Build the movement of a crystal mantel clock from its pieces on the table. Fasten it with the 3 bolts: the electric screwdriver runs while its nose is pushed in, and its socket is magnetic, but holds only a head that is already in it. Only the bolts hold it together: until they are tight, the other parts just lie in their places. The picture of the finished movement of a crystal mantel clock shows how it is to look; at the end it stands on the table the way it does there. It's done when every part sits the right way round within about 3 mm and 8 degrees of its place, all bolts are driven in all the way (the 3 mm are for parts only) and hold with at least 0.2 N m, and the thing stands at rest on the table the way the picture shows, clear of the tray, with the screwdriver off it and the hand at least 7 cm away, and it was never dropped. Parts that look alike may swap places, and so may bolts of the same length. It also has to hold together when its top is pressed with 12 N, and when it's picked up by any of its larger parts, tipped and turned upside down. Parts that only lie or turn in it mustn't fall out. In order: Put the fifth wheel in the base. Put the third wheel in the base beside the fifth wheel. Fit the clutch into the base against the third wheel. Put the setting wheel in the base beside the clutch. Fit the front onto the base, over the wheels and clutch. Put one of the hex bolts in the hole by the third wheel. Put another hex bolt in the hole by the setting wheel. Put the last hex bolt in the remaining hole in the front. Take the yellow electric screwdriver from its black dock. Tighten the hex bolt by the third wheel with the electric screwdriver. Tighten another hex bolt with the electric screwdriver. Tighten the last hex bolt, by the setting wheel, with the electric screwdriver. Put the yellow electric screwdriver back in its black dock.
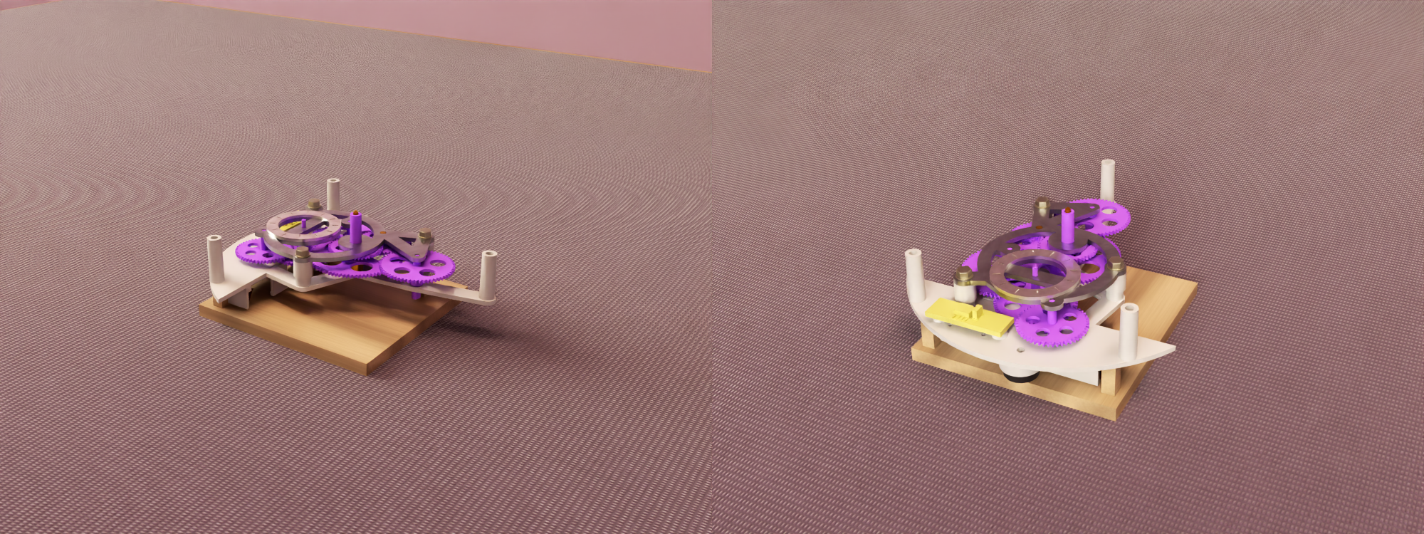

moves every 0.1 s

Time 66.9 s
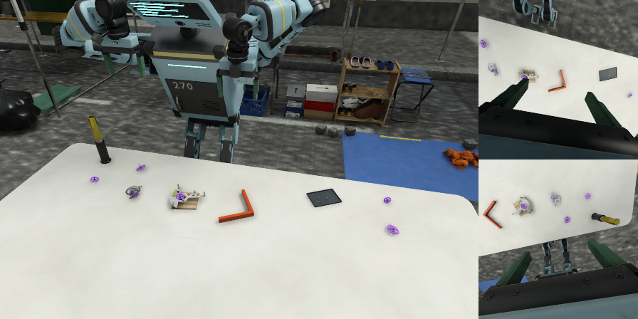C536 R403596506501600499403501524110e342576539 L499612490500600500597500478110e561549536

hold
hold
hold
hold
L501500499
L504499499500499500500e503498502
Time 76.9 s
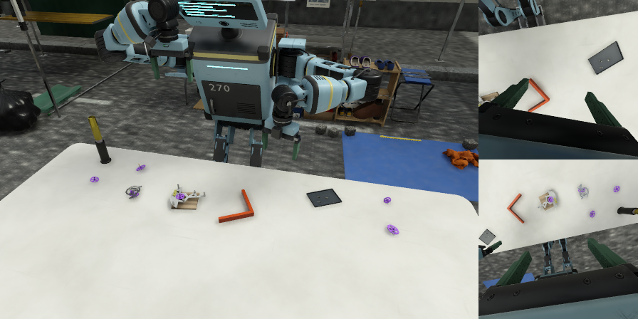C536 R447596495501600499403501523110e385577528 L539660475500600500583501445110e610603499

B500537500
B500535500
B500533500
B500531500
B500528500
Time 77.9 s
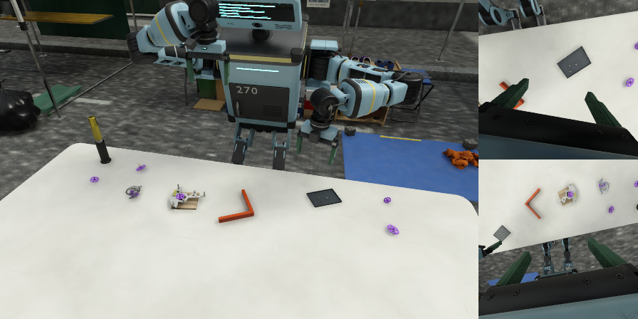C536 R476596488501600499403501523110e415577521 L568660468500600501583501445110e640603492

B500508500
hold
hold
hold
hold
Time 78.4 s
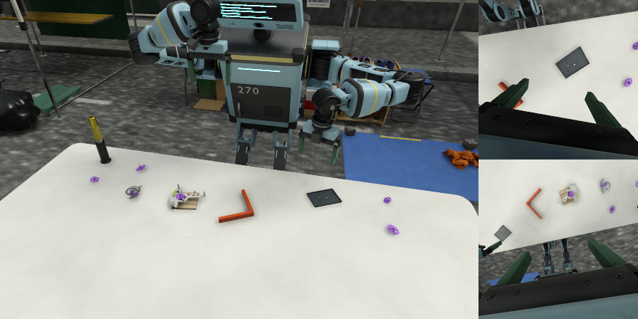C536 R477596488501600499403501523110e417577520 L569660468500600500583500445110e642603492

hold
hold
hold
hold
hold
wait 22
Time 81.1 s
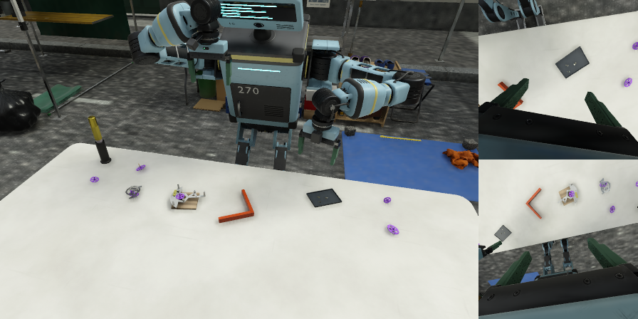C536 R477596488501600499403501523110e417577520 L569660468500600500583501445110e642603492

L502501500500498500460
L507503500500494500460
L514507499500489500460
L523511498500481500460
L530515498500475500460
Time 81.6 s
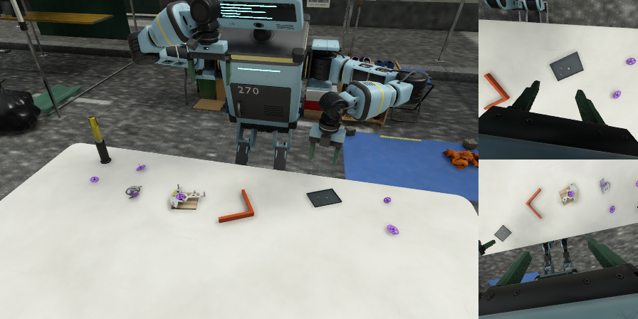C536 R477596488501600499403501523110e417577520 L577664468500600500594501465070e647605496

L534518498500472500500
L536519497500471500500
L535518496500471500500
L535517496500471500500
L535517496500470500500
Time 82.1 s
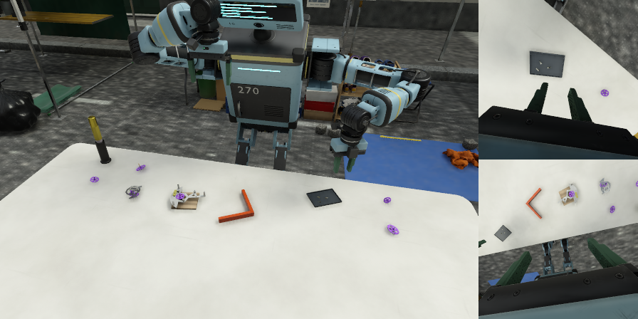C536 R477596488501600499403501523110e417577520 L596674466499600500598501520040e657608509

L535518498500470500500
L535518497499471500500
L534517497499471500500
L535517496500471500500
L535517495500471500500
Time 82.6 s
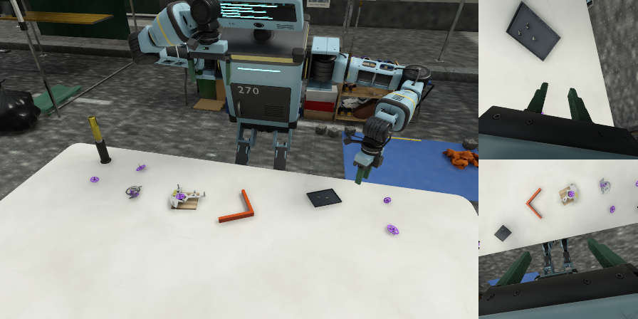C536 R477596488501600499403501523110e417577520 L615684463499600500572501570040e663609520

L534516496500471500500
L534516497500471499500
L534517497500471499500
L534518498500471500500
L534517498500472500500
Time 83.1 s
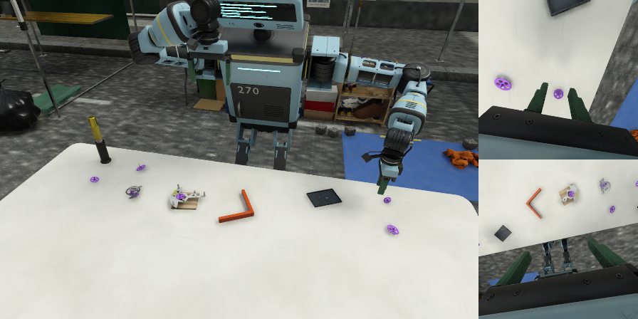C536 R477596488501600499403501523110e417577520 L634693461500600500523500597040e665609526

L530514498500475500500
L522511499500481500500
L515507499499488500500
L507504500
L502501500500499500500
